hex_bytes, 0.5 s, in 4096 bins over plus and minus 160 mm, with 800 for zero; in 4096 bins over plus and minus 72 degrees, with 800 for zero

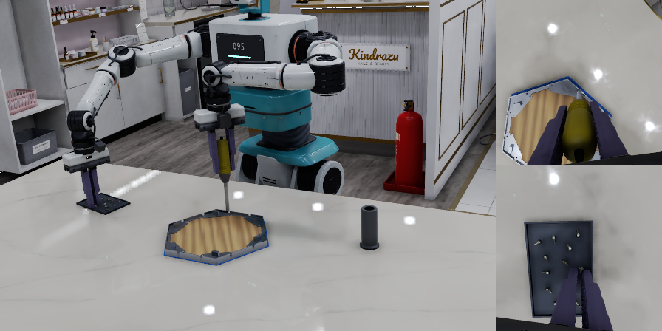R -525 706 1741, 0 100 0, -77 0 -63, 8. L -108 570 1600, 0 100 0, 92 0 40, 34. Base. Camera 721, -2 34 94, 100 7 0

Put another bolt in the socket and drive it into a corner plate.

800800800800800800EE28067FA842800800800D01800800800
